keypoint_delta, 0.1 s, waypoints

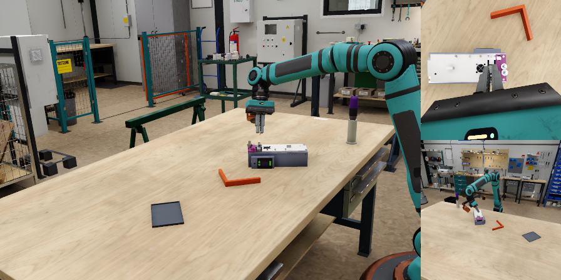R 179 462 1567, -7 87 -48, -98 -14 -11, 6. Base. Camera 1361, -1 30 95, 100 5 0

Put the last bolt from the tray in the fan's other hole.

R527531531503501502514508512 B500499500
